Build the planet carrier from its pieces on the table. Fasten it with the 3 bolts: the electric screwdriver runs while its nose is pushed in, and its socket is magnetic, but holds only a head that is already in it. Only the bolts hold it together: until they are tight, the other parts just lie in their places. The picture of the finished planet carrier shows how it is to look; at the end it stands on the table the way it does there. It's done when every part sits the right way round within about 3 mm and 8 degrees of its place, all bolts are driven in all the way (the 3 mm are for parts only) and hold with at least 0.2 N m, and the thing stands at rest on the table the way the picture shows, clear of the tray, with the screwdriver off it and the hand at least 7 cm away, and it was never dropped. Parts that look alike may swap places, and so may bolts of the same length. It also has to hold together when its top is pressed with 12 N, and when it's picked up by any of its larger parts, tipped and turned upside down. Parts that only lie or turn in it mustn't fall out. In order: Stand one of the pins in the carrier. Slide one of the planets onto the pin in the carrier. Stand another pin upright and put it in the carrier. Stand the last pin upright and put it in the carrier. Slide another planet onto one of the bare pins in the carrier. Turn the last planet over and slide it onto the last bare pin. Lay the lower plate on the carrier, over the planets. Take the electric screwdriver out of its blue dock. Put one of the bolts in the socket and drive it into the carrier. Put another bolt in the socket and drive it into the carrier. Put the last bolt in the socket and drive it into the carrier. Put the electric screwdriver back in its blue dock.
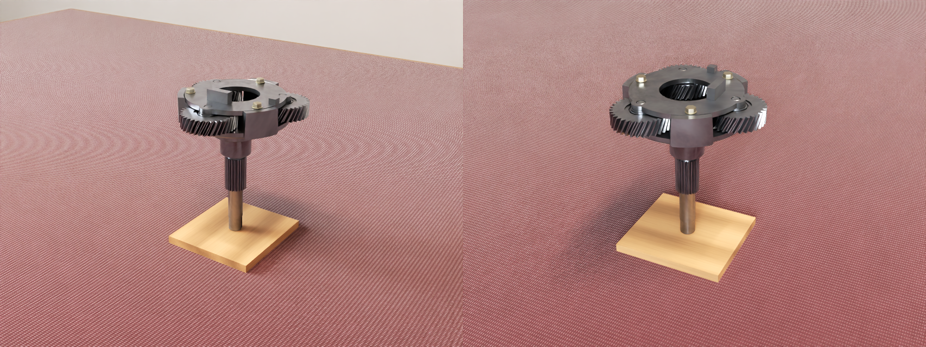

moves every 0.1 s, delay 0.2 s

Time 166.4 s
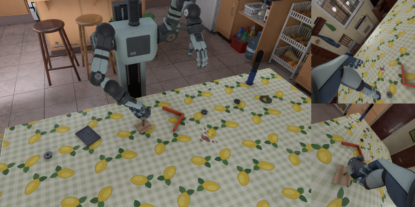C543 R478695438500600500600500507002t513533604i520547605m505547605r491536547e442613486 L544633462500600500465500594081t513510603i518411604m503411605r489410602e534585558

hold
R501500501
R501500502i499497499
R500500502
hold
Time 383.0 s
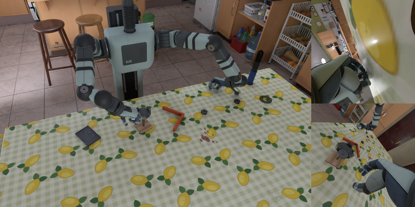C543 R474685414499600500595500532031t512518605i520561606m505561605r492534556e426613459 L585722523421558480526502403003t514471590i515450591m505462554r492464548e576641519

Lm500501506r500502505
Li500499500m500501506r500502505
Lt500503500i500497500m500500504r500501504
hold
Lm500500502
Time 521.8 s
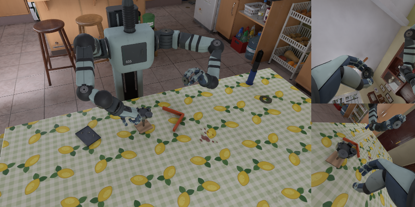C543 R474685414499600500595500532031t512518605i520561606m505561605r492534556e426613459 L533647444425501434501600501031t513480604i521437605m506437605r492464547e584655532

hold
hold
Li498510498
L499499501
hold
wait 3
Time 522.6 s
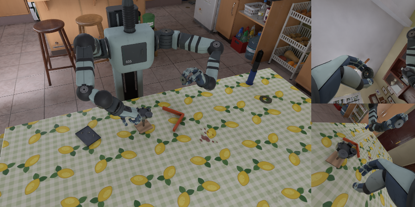C543 R474685414499600500595500532031t512518605i520561606m505561605r492534556e426613459 L532646444425499434499600500031t513480604i520437605m506437605r492464547e584655531

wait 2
Rm500501500
R502497502503502499500
R506493503507504498500t500499500i500501500
R511488504512507496500t500498500m500501500
R516485505518510495500t500499500
R519482506522513494500t500497500i500502500m500503500
R520481506523514493500t500499500i500501500m500501500
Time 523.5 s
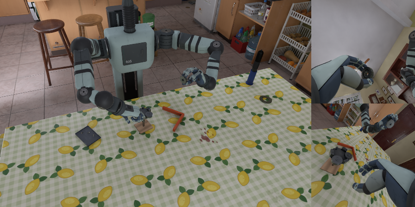C543 R479680416505598518597491522033t512517604i520562606m505562606r492534556e421618455 L532646444425499434499600500031t513480604i520437605m506437605r492464547e584655531

R520479508523514493500t500496500i500503500m500503500
R520479509524514493500t500499500i500501500m500501500
R520480508524515493500t500496500i500504500m500504500 Lt501482495
R520481507524515493500t500499500i500501500m500501500
R520482508524514492500t500496500i500504500m500503500
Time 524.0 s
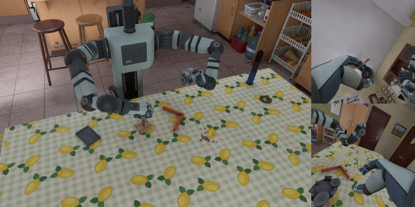C543 R491669420525580554597478488039t512514604i520565606m506565606r492534556e415628450 L532646444425499434499600500031t513480604i520437605m506437605r492464547e584655531

R519482508524514492500t501499500i500501500m500500499
R519482509524514493500t501496500i500504500m500504500
R518482509523514493500t500499500i500501500m500501500
R518482509523515493500t500497500i500503500m500503500
R519482509524515493500
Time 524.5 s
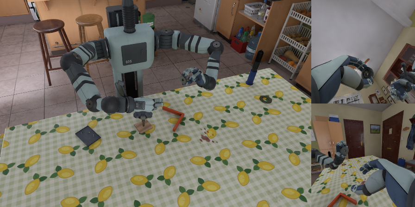C543 R503658425550546573586479454046t513510605i520569606m506569605r492534556e410629450 L532646444425499434499600500031t513480604i520437605m505437605r492464547e584655531

R519481509524514493500
R519482509523514493500
R520484511519512494500
R521488514515509495500
R519493515509505497500
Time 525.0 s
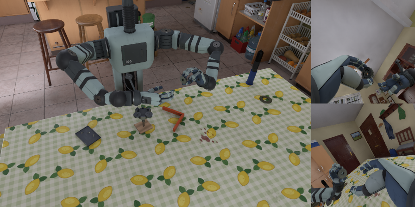C543 R514648429572508569570496428050t513508605i520570606m506570605r492534556e406627451 L532646444425499434499600500031t513480604i520437605m506437605r492464547e584655531

R517496514504502499500
R512498511501501500500
R507499508
hold
hold
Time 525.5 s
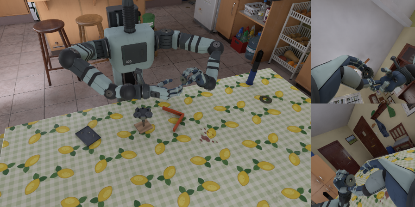C543 R522646435575501566566501425050t513508605i520570606m506570605r492534556e410626451 L533646444425499434499600500031t513480604i520437605m505437605r492464547e584655531

Lm499508498
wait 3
Lt501482495
hold
hold
Lm501508498
Lt501482495
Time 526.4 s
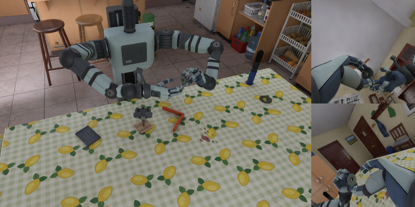C543 R522646436575501566566501425050t513508605i520570606m506570605r492534556e410626451 L532646444425499434499600500031t513480604i520437605m504437605r492464547e584655531

hold
hold
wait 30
R500499502
R501499503
R504499504
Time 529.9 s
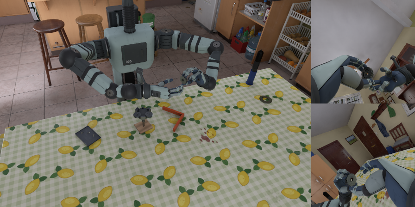C543 R523646436575501566566501425050t513508605i520570606m506570605r492534556e410625451 L532646444425499434499600500031t512480604i520437605m505437605r492464547e584655531

R507499506500499499500
R509499508501498499500
R509499510 Lt502482495
R508499509
R506499508
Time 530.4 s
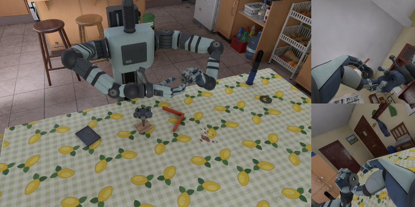C543 R526646438574499567567501426050t513508605i520570606m506570605r492534556e414626451 L532646444425499434499600500031t512480604i520437605m505437605r492464547e584655531

R505499507
R503499505
R501499503
hold
hold
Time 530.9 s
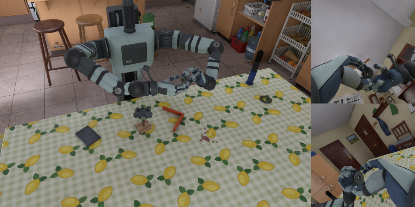C543 R530646441574500567567501426050t513508605i520570606m506570605r492534556e416625451 L533646444425499434499600500031t513480604i520437605m505437605r492464547e584655531

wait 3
Rt500502500i500499500m500498500
Rt500501500m500499500
Rt500506500i499498500m500498500r500500499
Rt501511499i499495499m500495499r500500497
Rt501517498i499493499m500492499
Rt501515497i500492499m499492498
Rt499496501i501500501m500500501r500500502
Rt500502500i500498500m500499500r500500502
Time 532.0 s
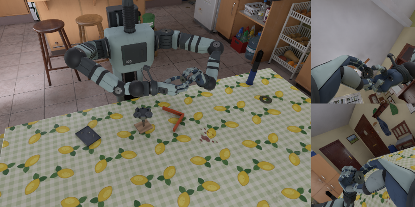C543 R530646442574499567567501426034t513519604i519565605m506564604r492534553e416625451 L533646444425499434499600500031t513480604i520437605m505437605r492464547e584655531

Rt500508499i500496500m500496500r500500499
Rt501513497i499494499m500494499
hold
Rt501513497i499494499r500500498
Rt501515496i499492498m500492498r500500498
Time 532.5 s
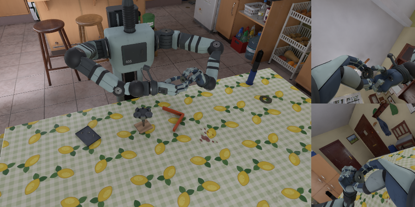C543 R530646442574499567567501426033t513518604i520564605m505563605r492534553e416625451 L533646444425499434499600500031t513480604i520437605m505437605r492464547e584655531

Rt500515497r500500498
Rr500500498
Rr500500498
Ri500493499r500500498
Rr500501498
hold
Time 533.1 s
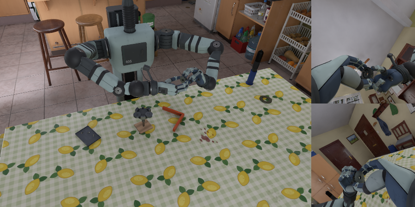C543 R530646442574500567567501426032t513518604i520563605m505562605r492534548e416625451 L532646444425499434499600500031t513480604i520437605m505437605r492464547e584655531

hold
Rr500501499 Lt502483495i499509498
Lt501492498i500504499m500504499
Lt500500501i500499500m500500501
Ri499493499r500501500 Lt500501500m500499500
Rt501516496 Lm500499500
Lt500500499i500499500m500499499
Lt500501500i500498500m500498500
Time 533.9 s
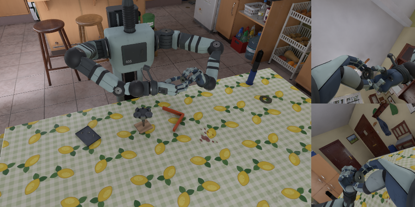C543 R530646442574500567567501426032t512518604i520563605m505563605r492536547e416625451 L533646444425499434499600500035t512483605i520436605m505436606r492464547e584655531

Lt501505500i500495500m500495500r500500501
Lt501510500i500493500m500493500r500501504
Rt502515496 Lt500508500i500495500m500495500
Li500498500m500498500r500501505
Lt500501500r500501504
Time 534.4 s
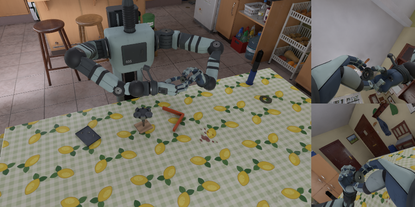C543 R530646442574500567567501426032t513519604i520563605m505563605r492536547e416625451 L532646444425499434499600500047t513489604i520430605m505430605r492465549e584655531

Lm500501500r500501504
hold
hold
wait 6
L501499503
L504499506
